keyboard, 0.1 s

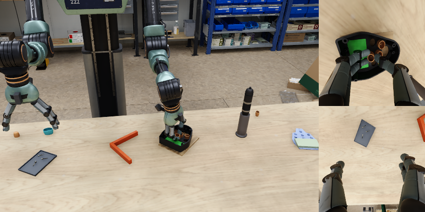R -399 507 713, 0 100 0, 99 0 14, 126, tips 0 -75 146, 12 74 147, -12 74 147. L 73 678 894, 17 96 21, 64 -27 72, 9, tips 0 13 145, 12 -12 146, -12 -14 146. Base. Camera 720, 0 52 85, 100 0 0

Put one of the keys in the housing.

L> x3 thumb 0 3 1 index 0 -2 1 middle 0 -3 1
